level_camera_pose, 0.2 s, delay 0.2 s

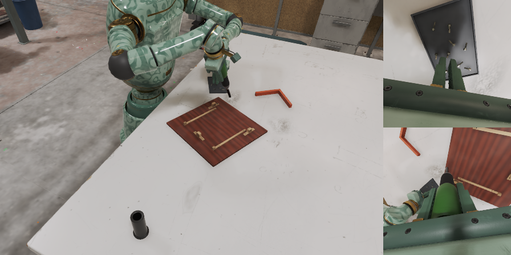R 121 548 902, 29 90 34, -38 43 -82, 36. L 127 757 1174, -1 100 0, 89 1 -45, 7. Base. Camera 792, 0 68 74, 100 0 0
R530637476529590534462543418036 L532689544499600500589501455007 B500500500

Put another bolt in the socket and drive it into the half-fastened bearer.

R530637476529589534463543418001 L532693544499600500588501452009
